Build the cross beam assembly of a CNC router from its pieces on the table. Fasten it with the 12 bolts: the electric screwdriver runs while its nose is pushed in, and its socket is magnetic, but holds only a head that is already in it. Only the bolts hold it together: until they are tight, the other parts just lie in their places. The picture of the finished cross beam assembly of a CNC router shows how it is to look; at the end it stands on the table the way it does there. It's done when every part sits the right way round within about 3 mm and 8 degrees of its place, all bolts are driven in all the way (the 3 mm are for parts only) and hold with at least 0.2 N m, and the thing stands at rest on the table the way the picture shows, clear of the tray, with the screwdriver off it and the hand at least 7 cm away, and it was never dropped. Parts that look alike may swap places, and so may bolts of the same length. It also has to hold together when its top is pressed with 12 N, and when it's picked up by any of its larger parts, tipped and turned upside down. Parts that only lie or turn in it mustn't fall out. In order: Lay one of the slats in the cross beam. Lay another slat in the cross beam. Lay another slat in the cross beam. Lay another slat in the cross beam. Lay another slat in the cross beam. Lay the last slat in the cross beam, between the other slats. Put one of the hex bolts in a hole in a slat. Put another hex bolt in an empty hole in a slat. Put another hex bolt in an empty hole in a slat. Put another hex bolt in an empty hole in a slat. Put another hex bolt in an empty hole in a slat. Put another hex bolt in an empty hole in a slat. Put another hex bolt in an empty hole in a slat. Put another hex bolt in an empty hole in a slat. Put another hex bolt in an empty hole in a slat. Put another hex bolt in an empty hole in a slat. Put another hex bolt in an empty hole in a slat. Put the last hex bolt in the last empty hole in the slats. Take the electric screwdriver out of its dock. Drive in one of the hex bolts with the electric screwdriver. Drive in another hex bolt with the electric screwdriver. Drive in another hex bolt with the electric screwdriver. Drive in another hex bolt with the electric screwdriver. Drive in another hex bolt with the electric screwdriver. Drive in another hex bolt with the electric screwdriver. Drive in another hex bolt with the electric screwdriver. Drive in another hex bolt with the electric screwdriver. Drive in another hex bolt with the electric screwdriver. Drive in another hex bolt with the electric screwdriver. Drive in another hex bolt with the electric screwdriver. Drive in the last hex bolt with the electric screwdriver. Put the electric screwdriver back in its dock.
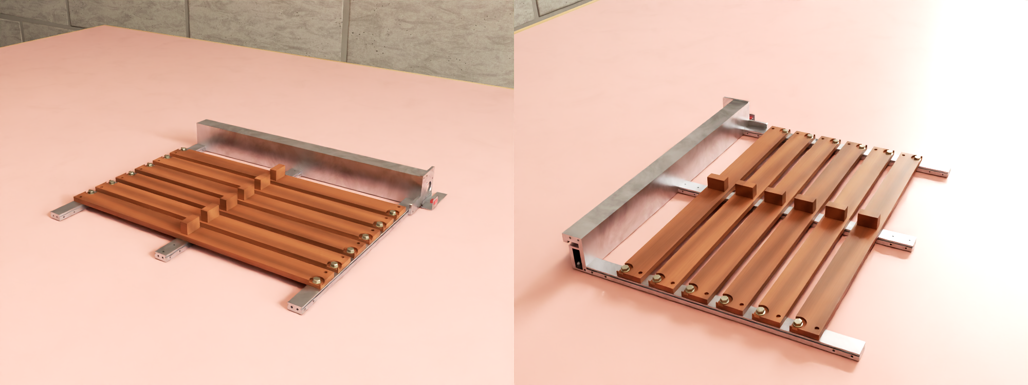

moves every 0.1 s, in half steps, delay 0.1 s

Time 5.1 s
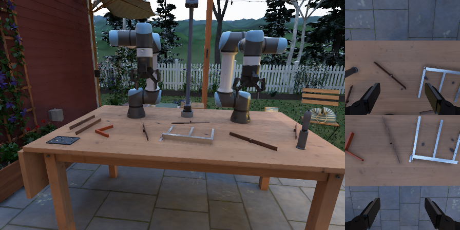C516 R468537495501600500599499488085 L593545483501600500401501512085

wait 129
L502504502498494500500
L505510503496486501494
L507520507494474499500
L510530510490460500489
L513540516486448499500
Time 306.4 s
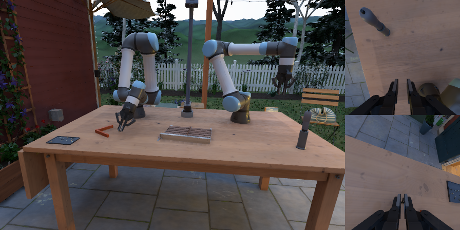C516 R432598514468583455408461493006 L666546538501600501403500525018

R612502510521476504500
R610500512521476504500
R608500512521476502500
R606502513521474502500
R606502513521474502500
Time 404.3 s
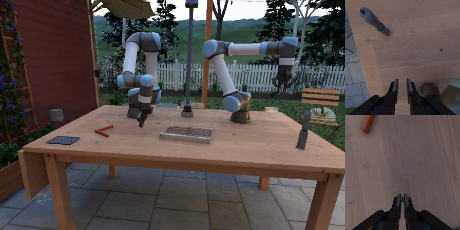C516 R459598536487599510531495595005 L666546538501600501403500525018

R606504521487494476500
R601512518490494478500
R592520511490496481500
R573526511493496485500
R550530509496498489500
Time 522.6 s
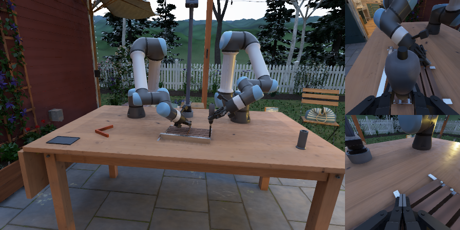C516 R531605559560552561572499430000 L558582521420557520524500597028

hold
L498502500
L498504500
L498504500
L498506500
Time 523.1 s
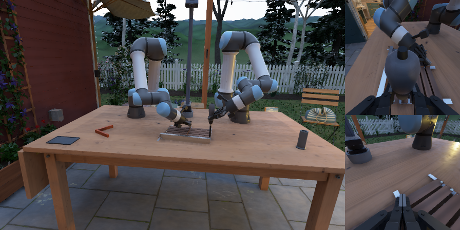C516 R531605559560552561572499430000 L558582521420557520524500597028

hold
hold
hold
L500506500
hold
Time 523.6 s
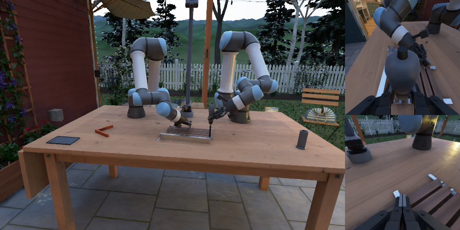C516 R531605559560552561572499430000 L558582521420557520524500597028

hold
hold
hold
hold
L498506502
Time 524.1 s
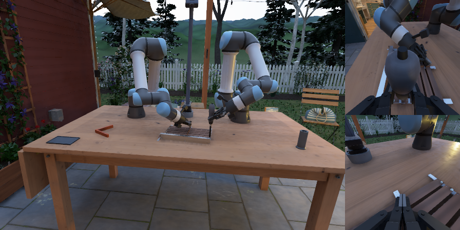C516 R531605559560552561572499430000 L558582521420557520524499597028

hold
hold
hold
hold
hold
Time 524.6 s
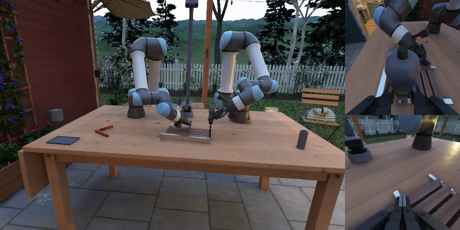C516 R531605559560552561572499430000 L558583521420557520524500597028

L498506500
hold
hold
hold
hold
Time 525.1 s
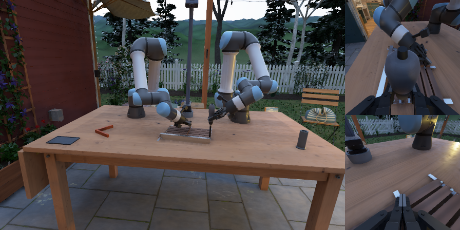C516 R531605559560552561572499430000 L558583521420557520524499597028

hold
hold
hold
L498506500
hold
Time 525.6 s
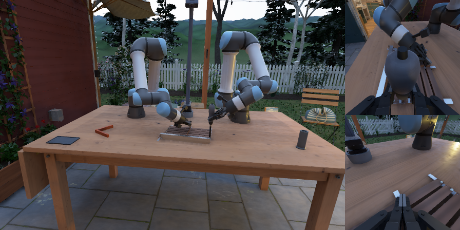C516 R531605559560552561572499430000 L557583521421557520524499597028

hold
hold
hold
hold
hold
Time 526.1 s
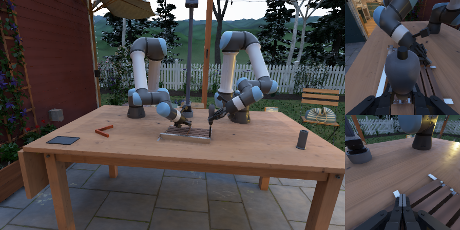C516 R531605559560552561572499430000 L557583521421557520524499597028

L498506502
hold
hold
hold
hold
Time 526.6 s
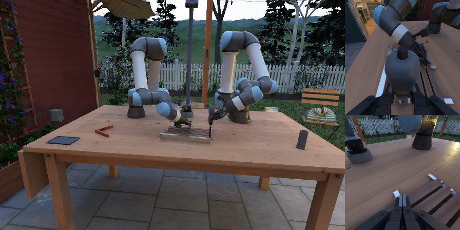C516 R531605559560552561572499430000 L557583521420557520524500597028

hold
hold
hold
L498506500
hold
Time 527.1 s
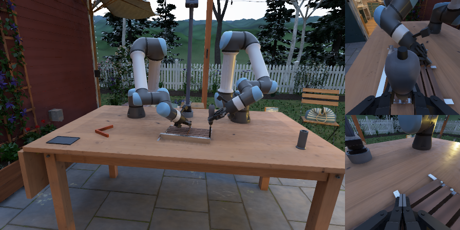C516 R531605559560552561572499430000 L557583521420557520524500597028

hold
hold
hold
hold
hold
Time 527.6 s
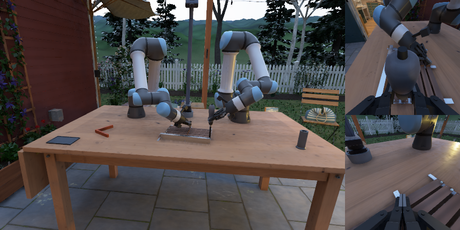C516 R531605559560552561572499430000 L557584521421557520524499597028

hold
hold
hold
L498500500
L498496500
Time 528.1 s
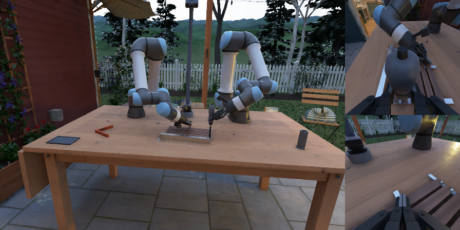C516 R531605559560552561572499430000 L557583521421557520524499597028

L498492500
L498488502
L499484504500502500500
L497486507500502498500
L492490512499500492500
